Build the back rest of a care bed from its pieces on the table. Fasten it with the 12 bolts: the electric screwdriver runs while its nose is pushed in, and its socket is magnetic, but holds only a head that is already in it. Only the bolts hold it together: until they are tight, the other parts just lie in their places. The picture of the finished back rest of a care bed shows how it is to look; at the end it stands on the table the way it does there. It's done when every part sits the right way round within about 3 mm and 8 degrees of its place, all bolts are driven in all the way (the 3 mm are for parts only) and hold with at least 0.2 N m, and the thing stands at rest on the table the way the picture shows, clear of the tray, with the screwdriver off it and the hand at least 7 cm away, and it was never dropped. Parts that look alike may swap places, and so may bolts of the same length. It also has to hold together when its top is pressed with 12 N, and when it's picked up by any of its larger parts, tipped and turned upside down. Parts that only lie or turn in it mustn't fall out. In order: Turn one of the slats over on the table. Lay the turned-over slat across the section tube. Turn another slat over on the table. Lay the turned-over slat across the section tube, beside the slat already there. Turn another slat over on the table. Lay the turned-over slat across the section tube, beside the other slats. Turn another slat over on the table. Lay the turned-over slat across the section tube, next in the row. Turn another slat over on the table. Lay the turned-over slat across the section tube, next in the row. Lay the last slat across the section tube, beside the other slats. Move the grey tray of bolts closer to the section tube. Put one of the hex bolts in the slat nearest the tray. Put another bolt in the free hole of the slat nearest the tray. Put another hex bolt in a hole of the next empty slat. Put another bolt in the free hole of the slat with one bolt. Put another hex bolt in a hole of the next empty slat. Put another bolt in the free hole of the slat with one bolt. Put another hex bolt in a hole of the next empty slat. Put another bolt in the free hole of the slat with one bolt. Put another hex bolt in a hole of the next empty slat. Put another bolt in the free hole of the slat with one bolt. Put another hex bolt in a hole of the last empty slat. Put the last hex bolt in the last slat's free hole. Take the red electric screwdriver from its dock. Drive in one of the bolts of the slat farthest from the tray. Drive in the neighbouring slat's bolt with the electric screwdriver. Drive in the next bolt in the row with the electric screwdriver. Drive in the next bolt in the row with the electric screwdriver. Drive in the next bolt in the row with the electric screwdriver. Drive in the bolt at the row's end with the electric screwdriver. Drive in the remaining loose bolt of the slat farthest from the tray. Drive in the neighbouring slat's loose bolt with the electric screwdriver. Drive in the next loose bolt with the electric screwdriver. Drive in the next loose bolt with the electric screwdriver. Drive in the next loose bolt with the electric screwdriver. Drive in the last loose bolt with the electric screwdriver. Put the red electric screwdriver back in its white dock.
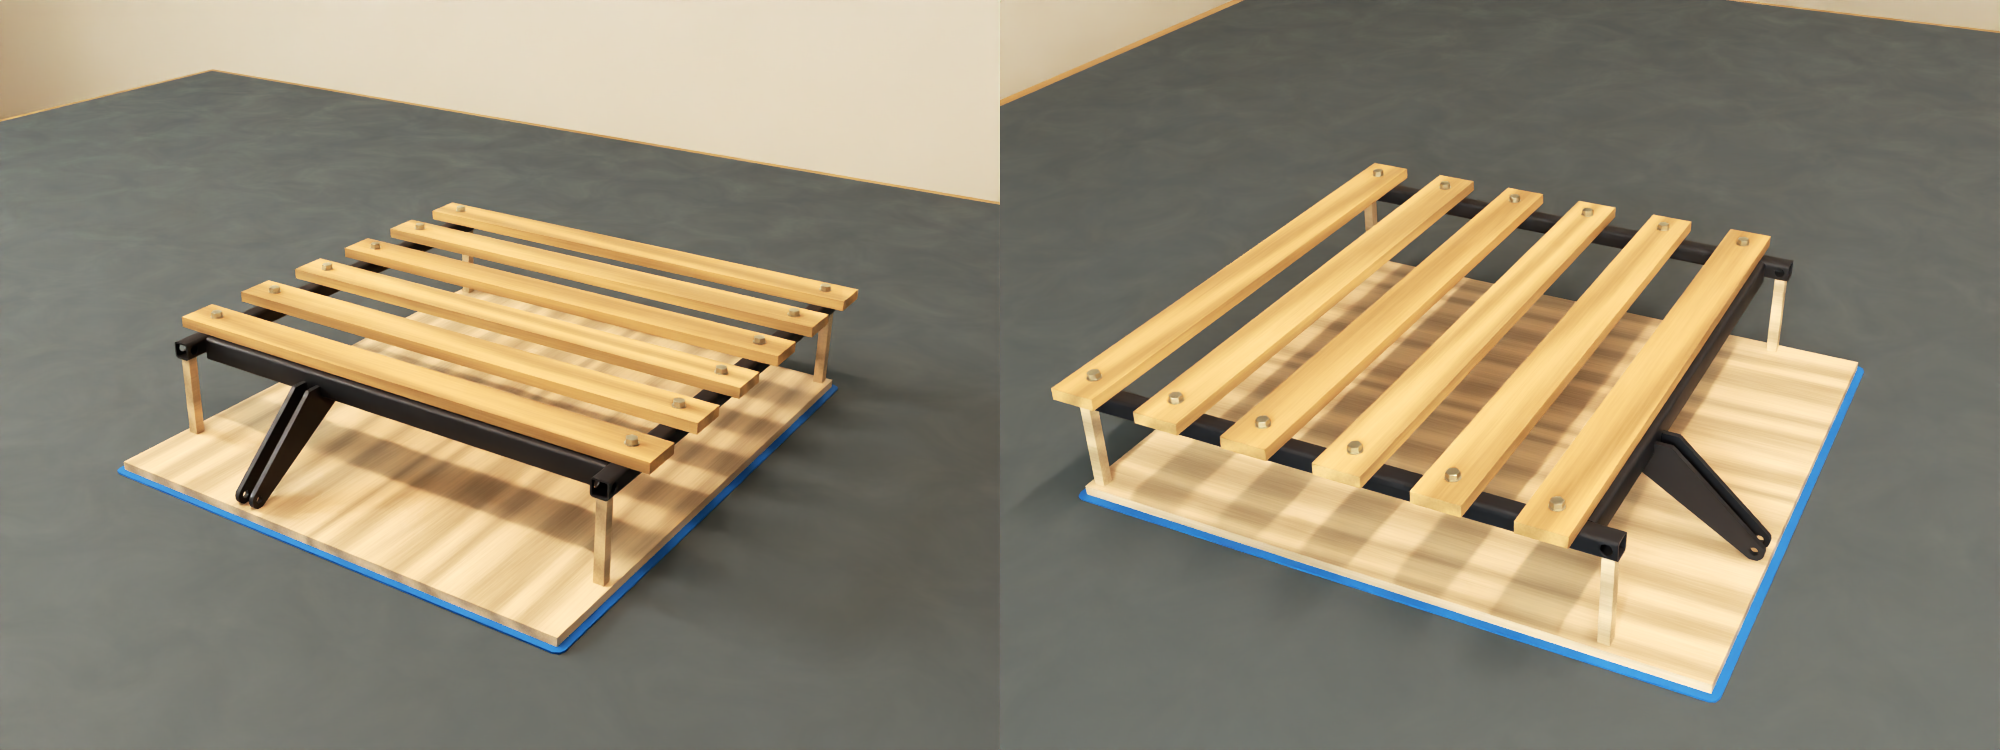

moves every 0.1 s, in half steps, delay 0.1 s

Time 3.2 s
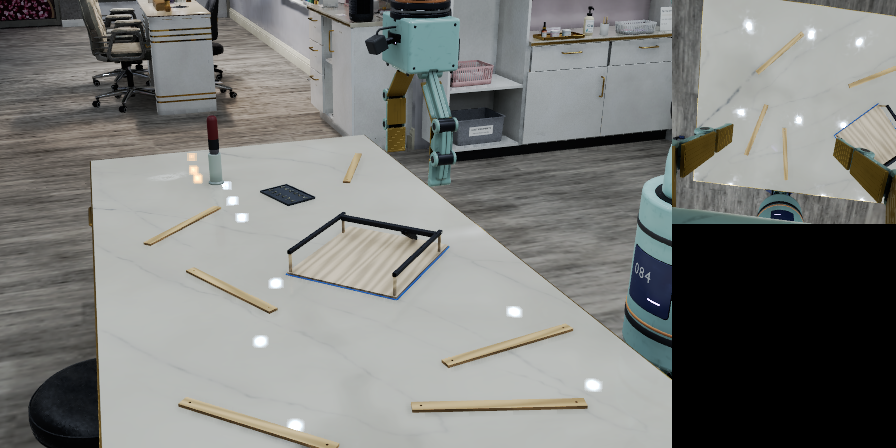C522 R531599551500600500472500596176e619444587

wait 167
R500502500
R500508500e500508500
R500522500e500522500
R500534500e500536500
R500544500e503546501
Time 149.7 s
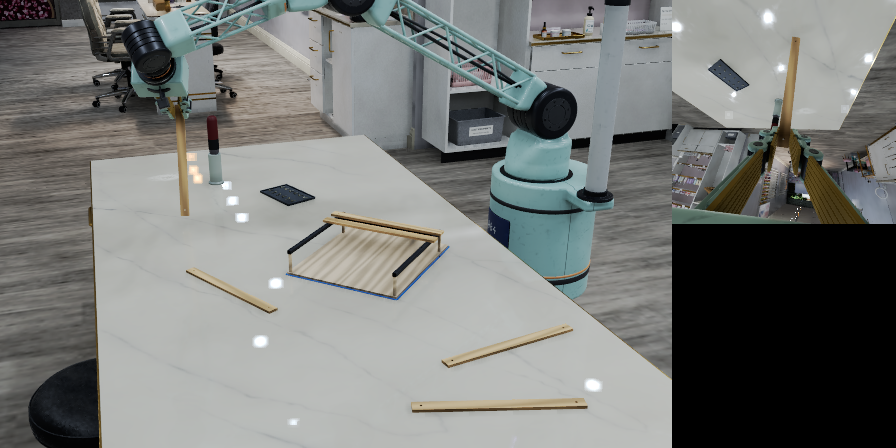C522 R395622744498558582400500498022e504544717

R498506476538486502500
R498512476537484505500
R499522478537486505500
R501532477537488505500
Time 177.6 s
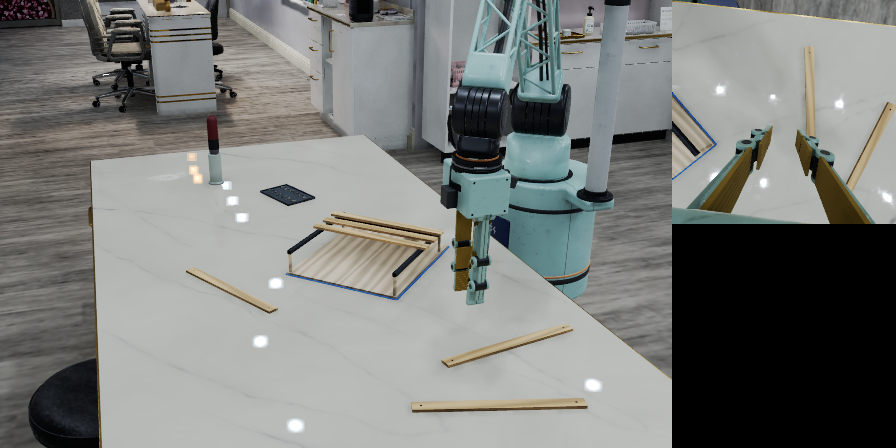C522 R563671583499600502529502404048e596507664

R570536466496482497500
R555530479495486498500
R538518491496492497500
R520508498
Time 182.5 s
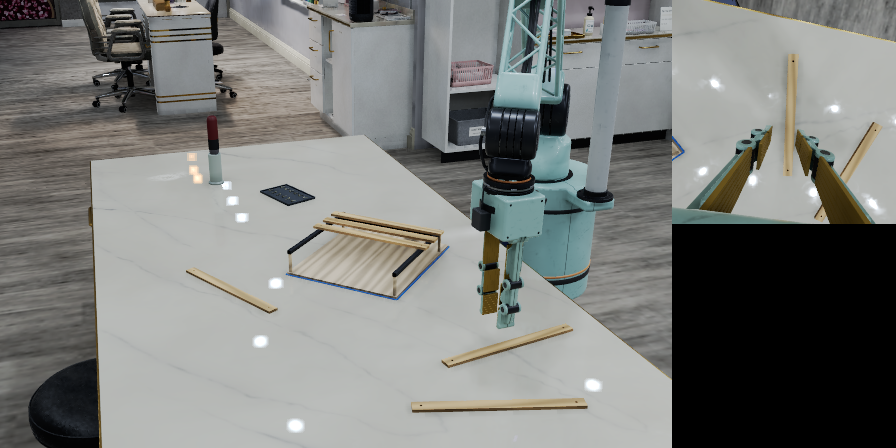C522 R571677576498600499533500406048e600511658

R412474544499534507500
R416472555501534506500
R422472561501534506500
R428472564501534506500
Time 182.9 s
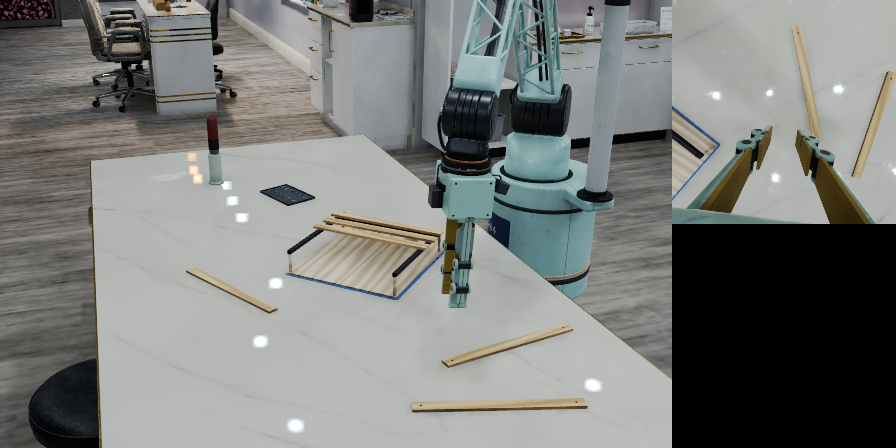C522 R552670586495600499508499400048e591506667

R435474568502534508500
R437478569504534507500
R440480574504534507500
R440484578504534507500
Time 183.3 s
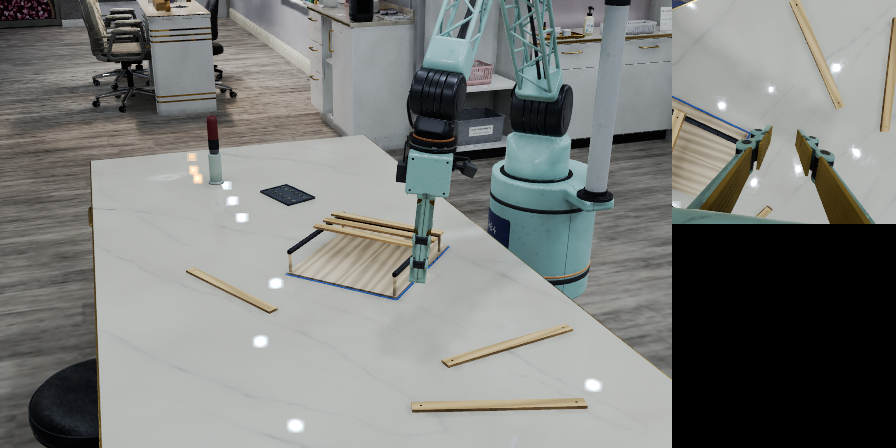C522 R537665600492600500481499402048e586501677

R444484585506536506500
R448490588506536506500
R451490590506534506500
R455490593506534506500
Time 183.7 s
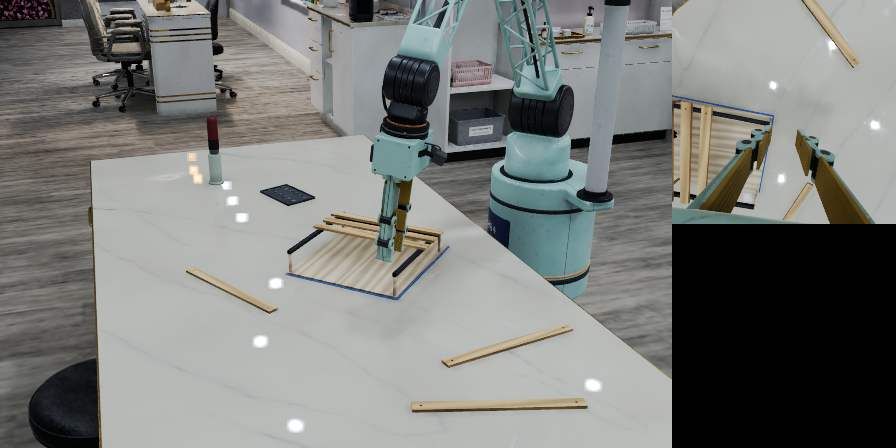C522 R525662619490599504455499410048e582496687

R454492596507534505500
R457490596507534505500
R463494598509534504500
R468498600509534504500
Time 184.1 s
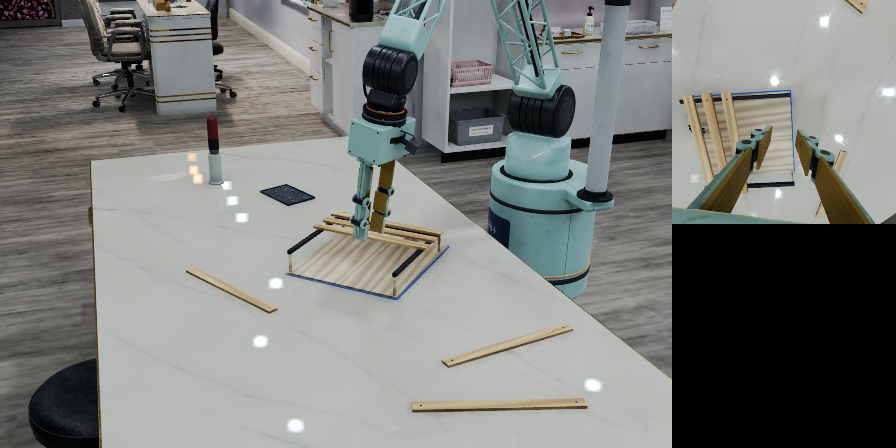C522 R515659640488599509434499425048e578492697

R474502599509534504500
R479502596509534504500
R483502594509536504500
R486500595509536504500
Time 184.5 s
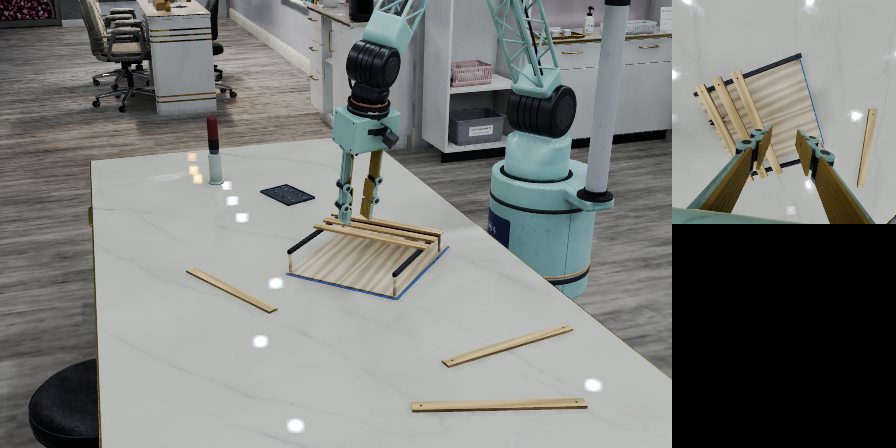C522 R509659661490598515416500445048e574490706

R491502596509534504500
R497506595508534502500
R507512596510534501500
R516520596510534501500
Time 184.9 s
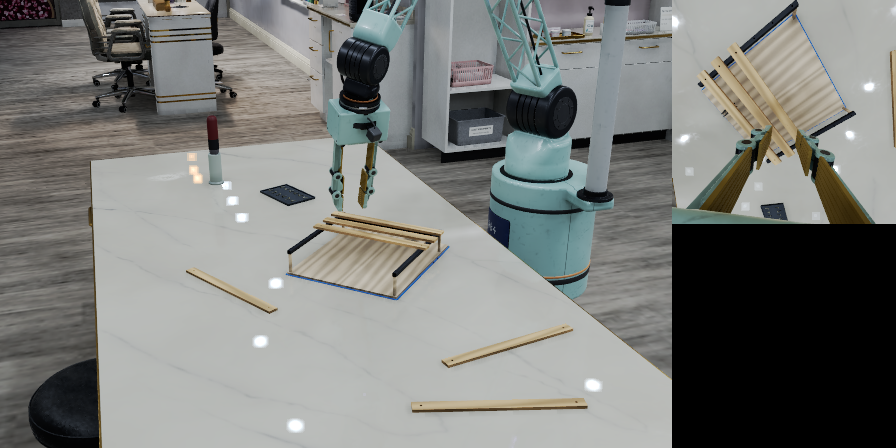C522 R506660682493598521405499470048e572488714

R526524593509534500500
R535522588509532500500
R534520570507526501500
R529516548507518501500
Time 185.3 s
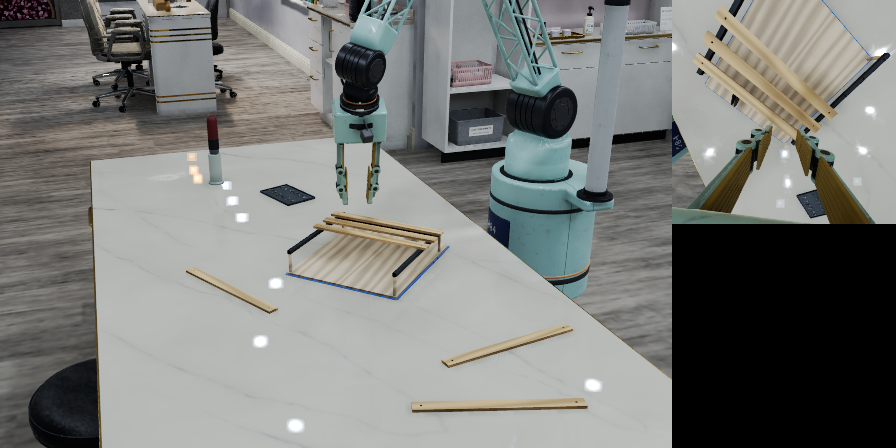C522 R511665703499597526400500495048e569487720

R517512527506510499500
R508506510504504498500
hold
hold
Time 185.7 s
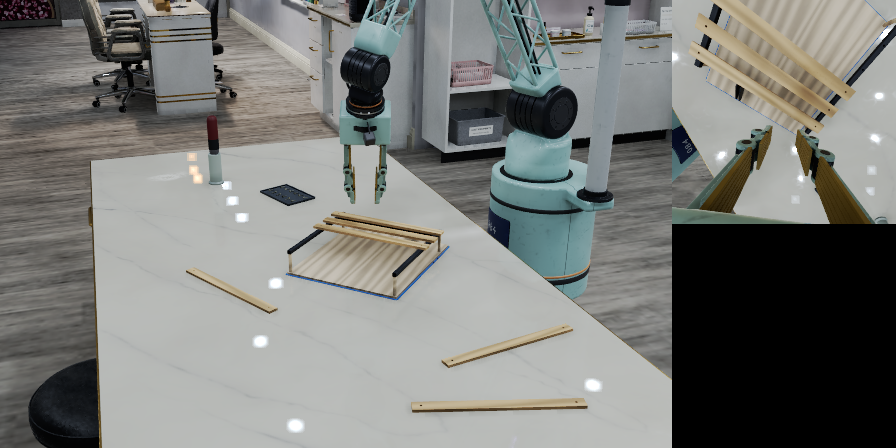C522 R516667710501596528400500504048e568487722

hold
hold
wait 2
B500501500
B500504500
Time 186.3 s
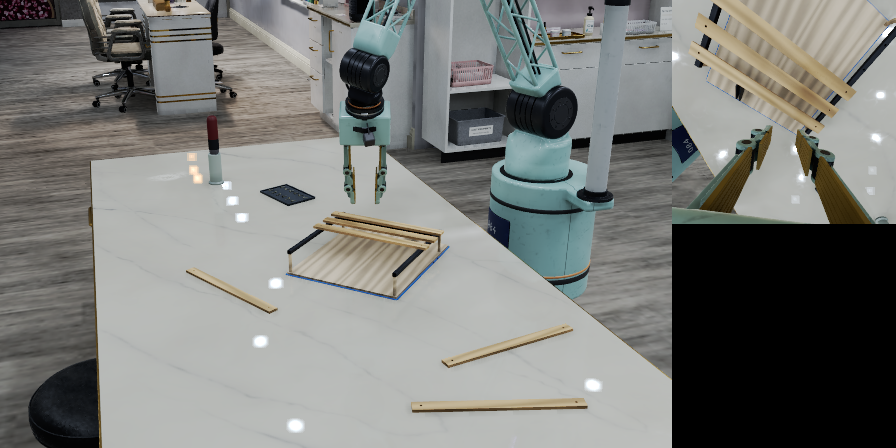C522 R516667710501596528400500504048e568487721

B500508500
B500513500
B500518500
B499523500
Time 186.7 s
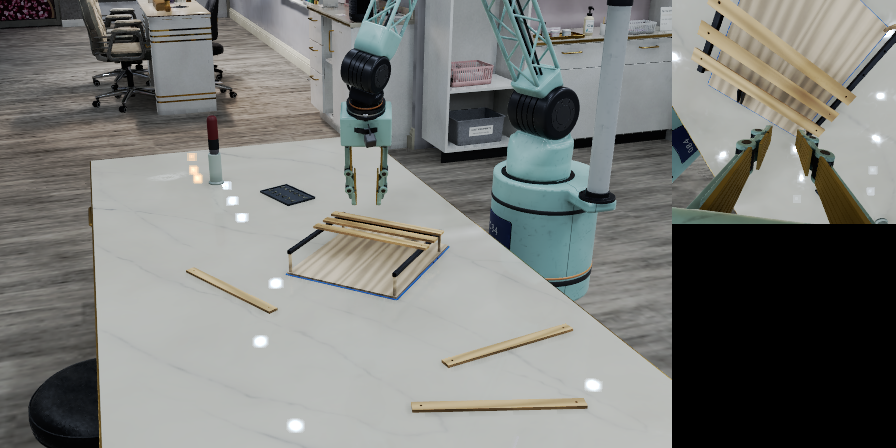C522 R516667707501596528400500504048e569487718

B499527500
B500531500
B500535500
B500539500
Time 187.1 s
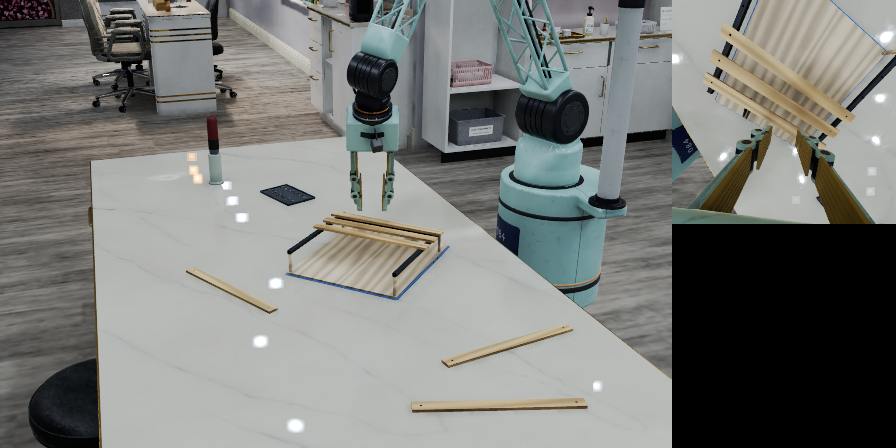C522 R520667696501596528400500504048e572487707

B499543500
B499547501
B500550501
B500553500
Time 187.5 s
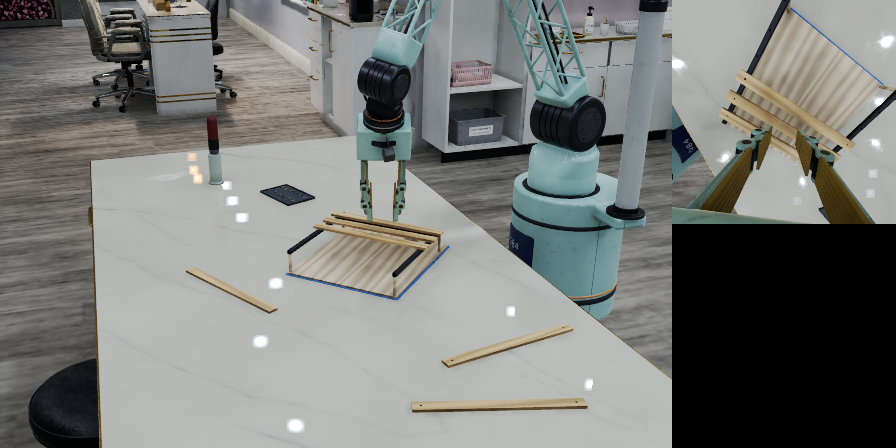C522 R526667677501596528400500504048e578487689

B499556500
B499559500
B500561500
B500563500
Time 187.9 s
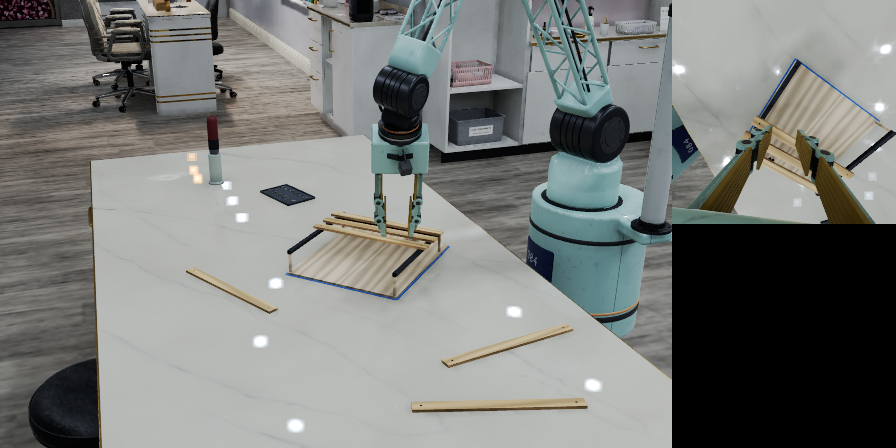C522 R533667654501596528400500504048e585487665

B499565501
B499567501
B500568500
B500569500
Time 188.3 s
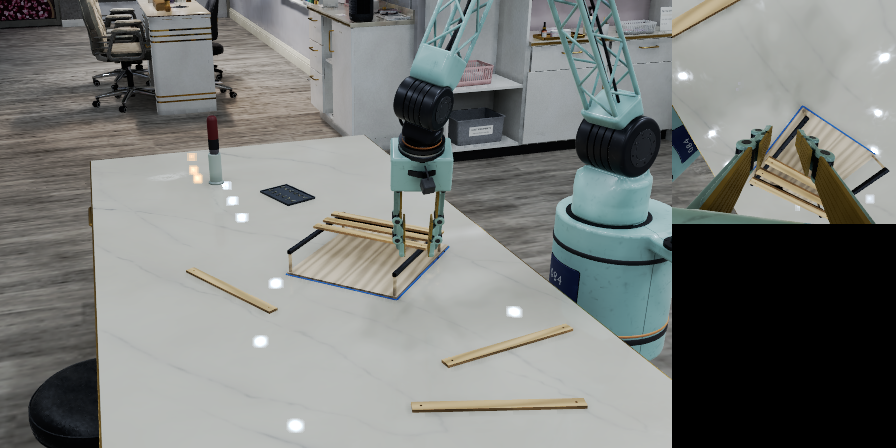C522 R542667626501596528400500504048e594487637

B499570500
B499570500
B500569500
B500569501
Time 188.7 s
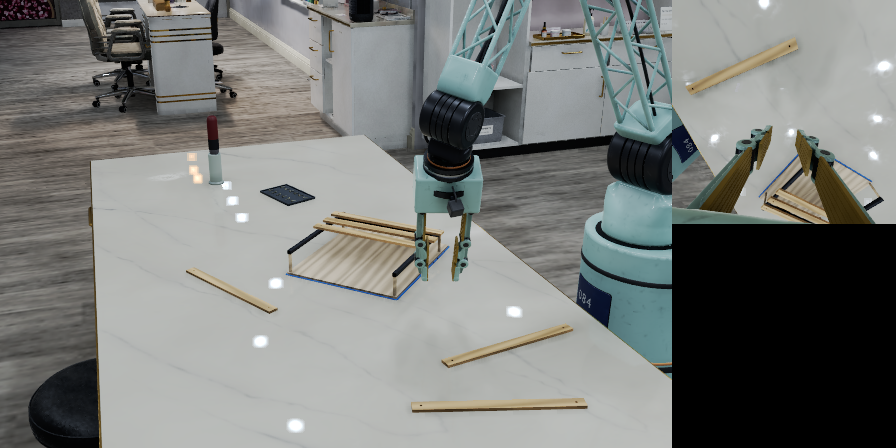C522 R551667596501596528400500504048e603487608

B499569501
B499568500
B500566500
B500564500
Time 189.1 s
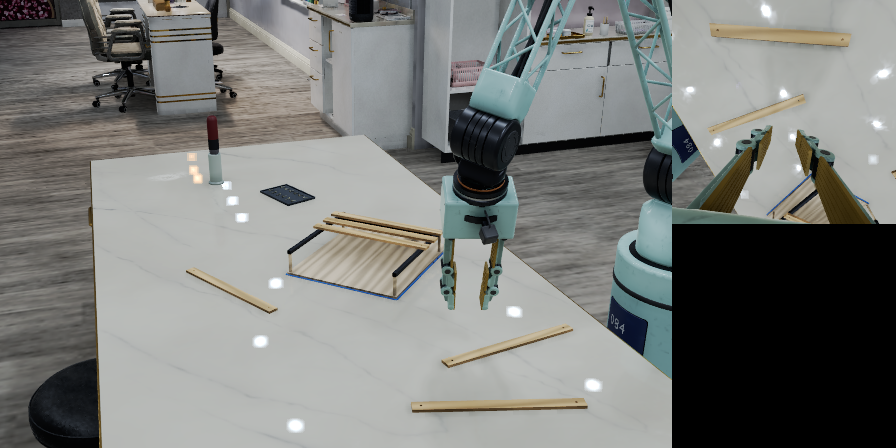C522 R560667567501596529400500504048e612487578

B499563500
B499561500
B500558500
B500555501
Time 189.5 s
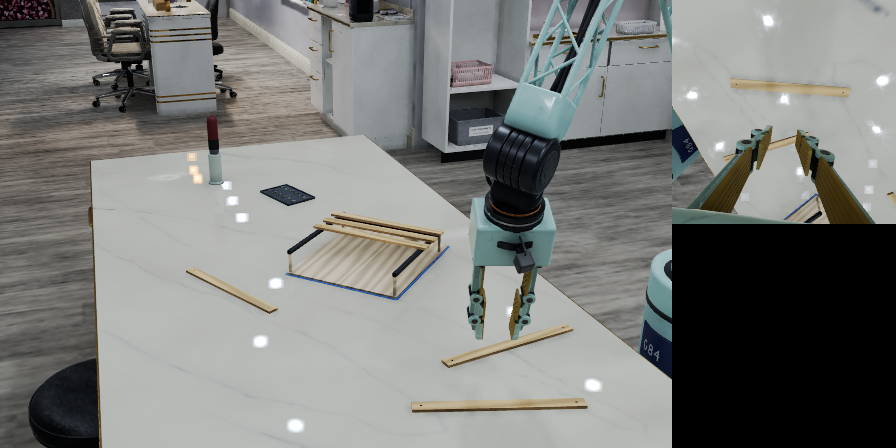C522 R568667540501596529400500504048e620487552

B500552501
B500549500
B500546500
B500542500
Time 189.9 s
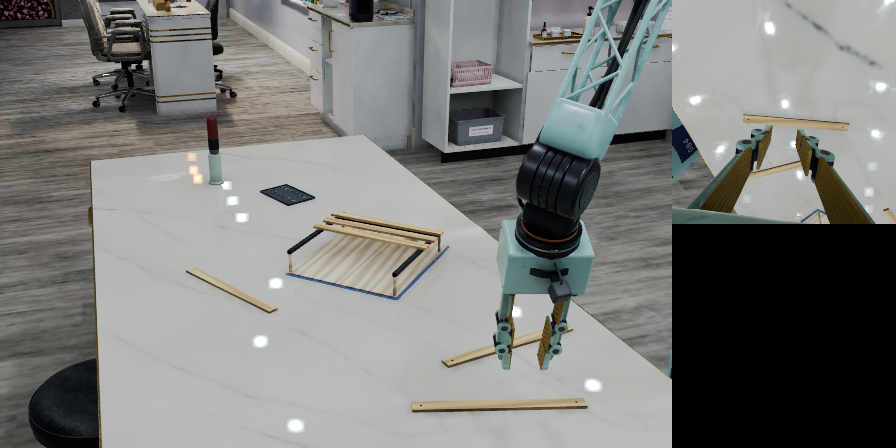C522 R575667517501596529400500504048e627487529

B499538500
B500534500
B500530500
B499526500
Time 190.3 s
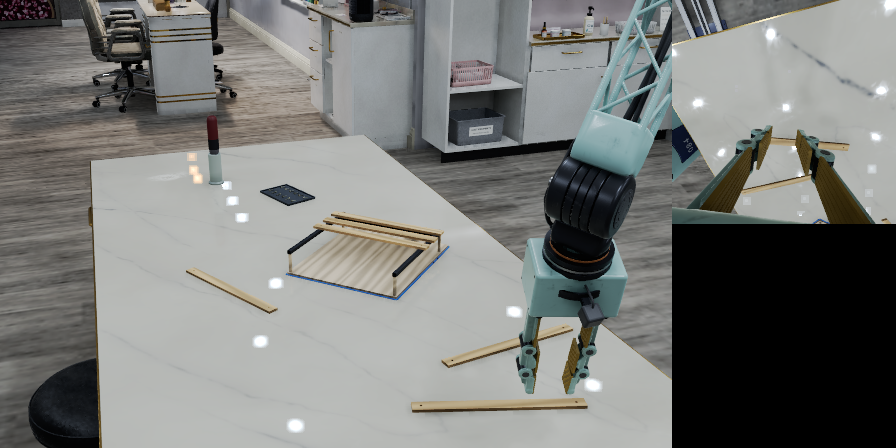C522 R580667501501596529400500503048e632487513

B500521500
B501517500
B500512500
B499507500
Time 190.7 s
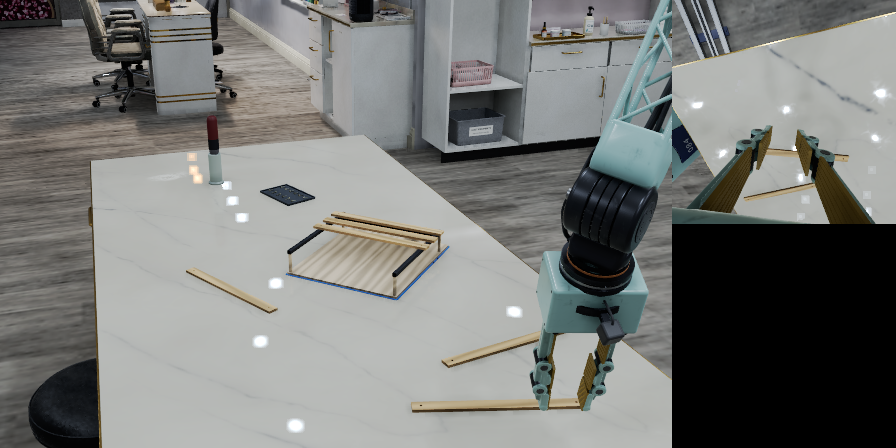C522 R583667492501596529400500504048e635487503

hold
hold
hold
hold
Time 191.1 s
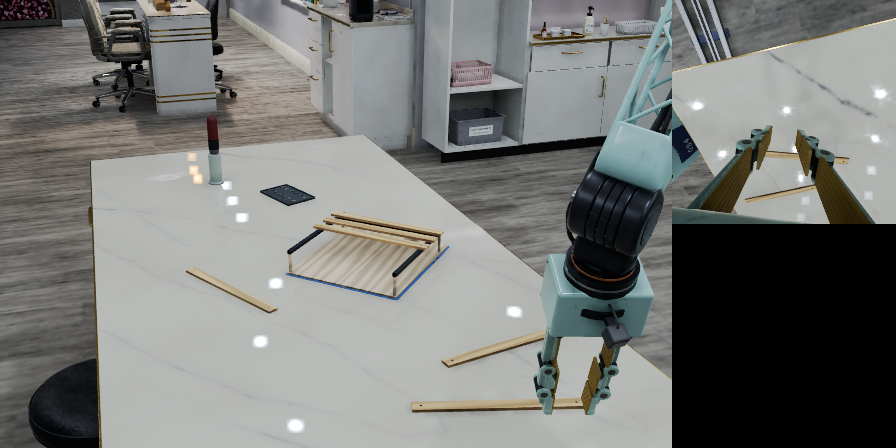C522 R583667490501596529400500504048e636487502

hold
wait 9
R499498503
R494492510500504500500
R489484522502512499500
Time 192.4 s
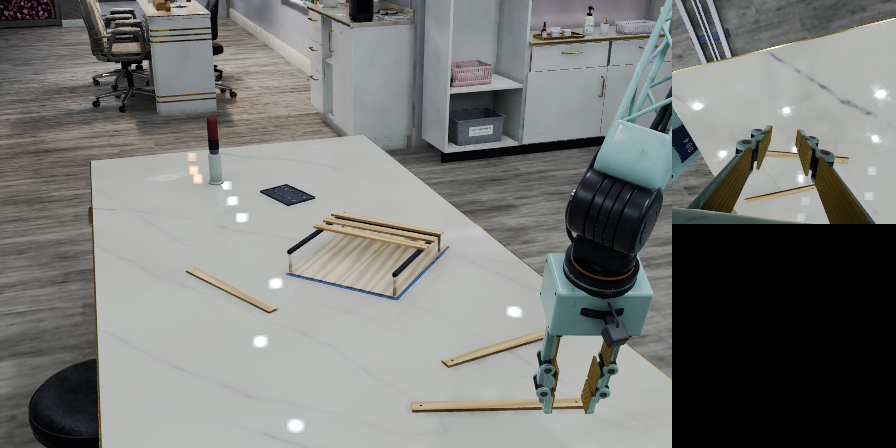C522 R583667491501596528400500504048e636487502

R480478543503520501500
R472478561504526500500
R468484575504530498500
R463494577506532499500
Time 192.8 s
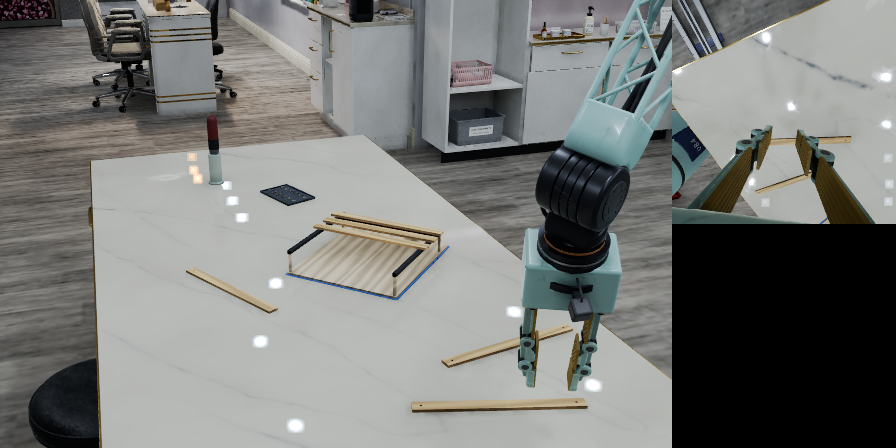C522 R578662501507595529402500521048e634486508

R462502580507532501500
R464510579508532498500
R465516581508532498500
R462522580509532500500
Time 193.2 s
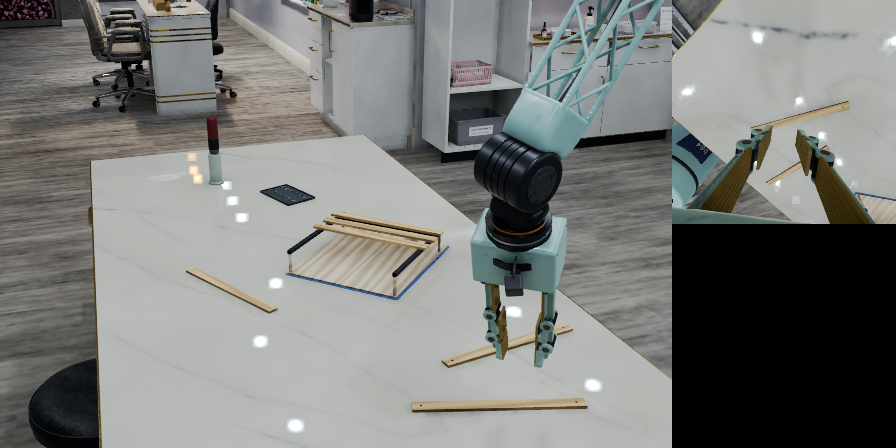C522 R570663519516594528411502545048e625488517

R460522577507530501500
R459524575506530499500
R461526574508532498500
R463530575509532500500
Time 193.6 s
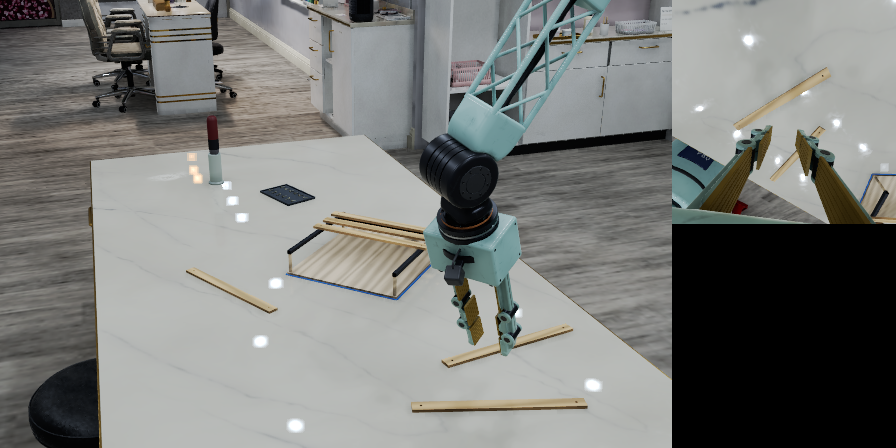C522 R561668536525593526425502566048e612494527

R467536573507530501500
R468540570506530499500
R467546564505530497500
R472546557506526499500
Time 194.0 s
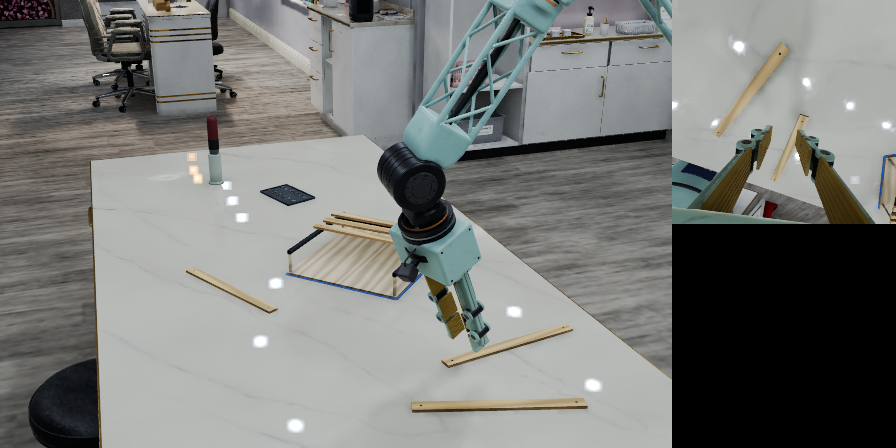C522 R554676552534592521444502583048e599503537

R482536542504520500500
R488524525503512501500
R495512512
R499504503502500504500
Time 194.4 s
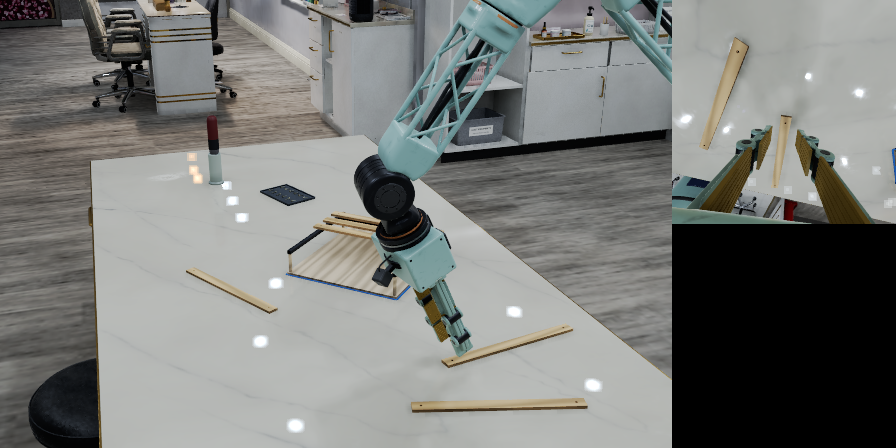C522 R550683560538591518456501590048e589511545

hold
hold
hold
hold
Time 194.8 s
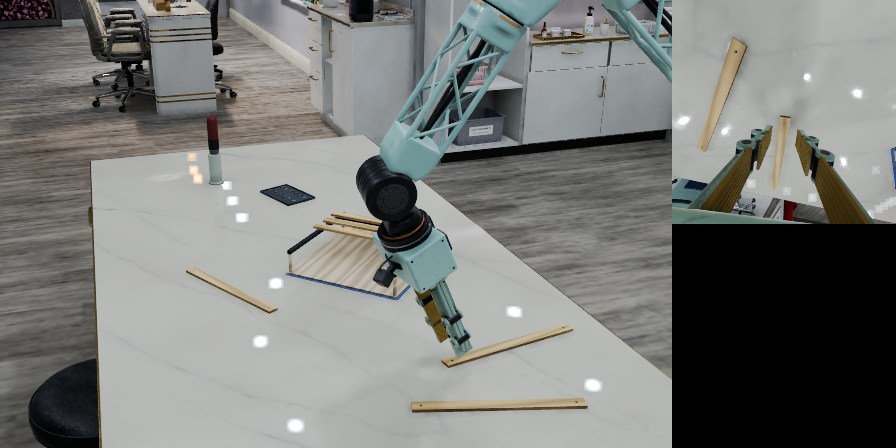C522 R550683560537591518456500590048e590511545

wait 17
R500500500500500500488
R502506499
R501514497
R499524498
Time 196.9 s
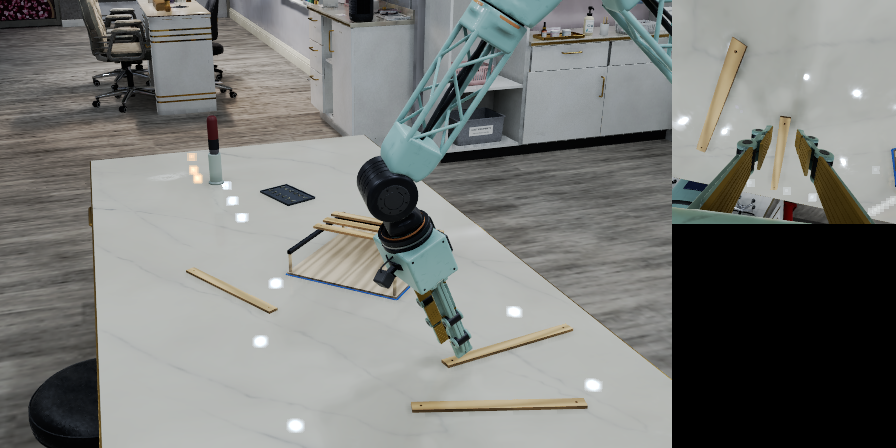C522 R550684560537591518455500590038e589511545

R499528498
R501526497
R502518499500500500500
R500512500
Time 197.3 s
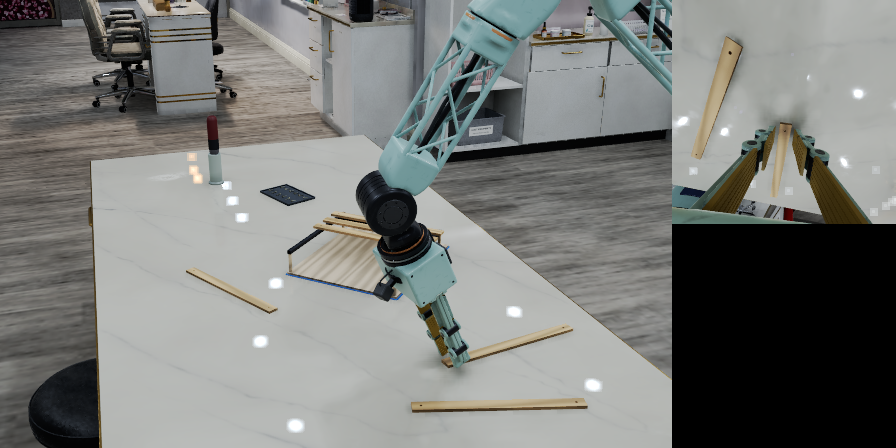C522 R550689560538591518456500590036e586515545

R499508498
hold
hold
hold
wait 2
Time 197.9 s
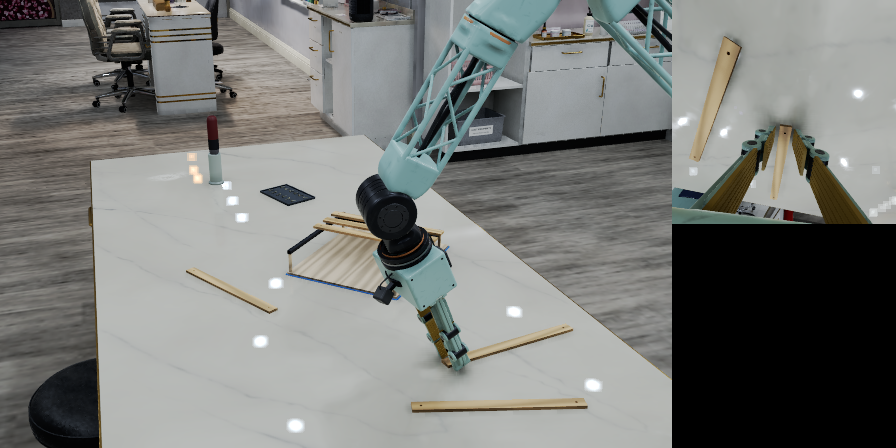C522 R550690560537591518456500590036e585516545

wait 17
R500502500500500500490
R500502500500500500490
R500502500500500500490
R500502500500500500482
hold
hold
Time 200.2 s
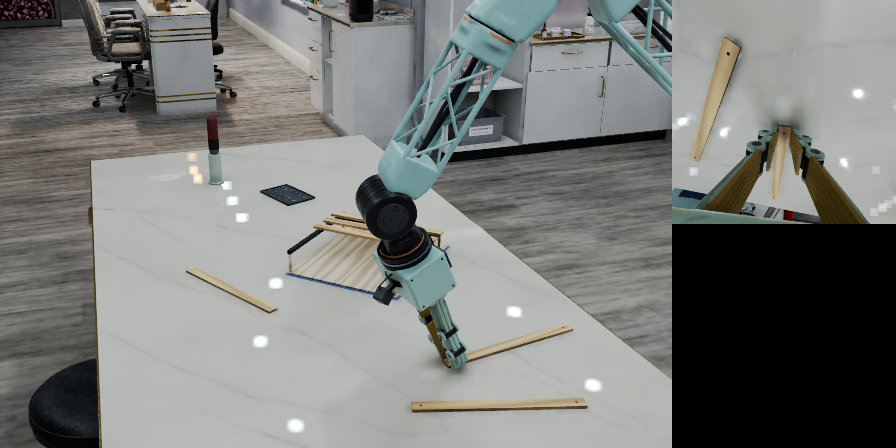C522 R550691560537591518456500590026e585516545

hold
hold
hold
R500494500500500500492
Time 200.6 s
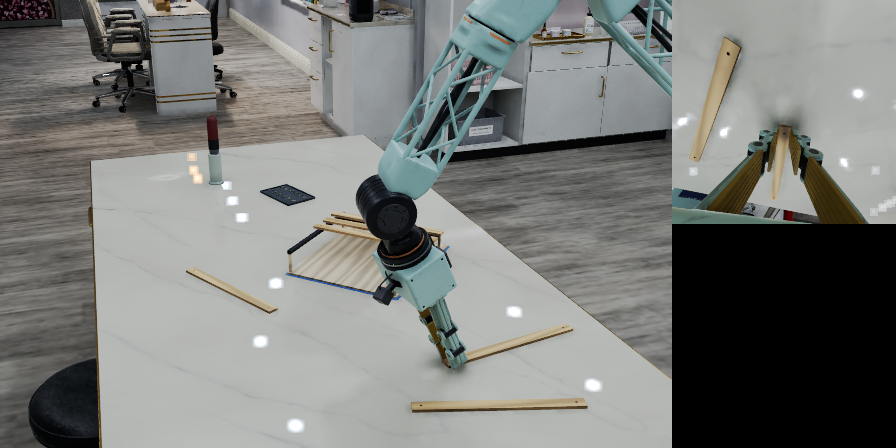C522 R550691560537591518456500590022e585516545

R499486503499500503500
R502466504496500509500
R505444504493500515500
R507428505488498520500
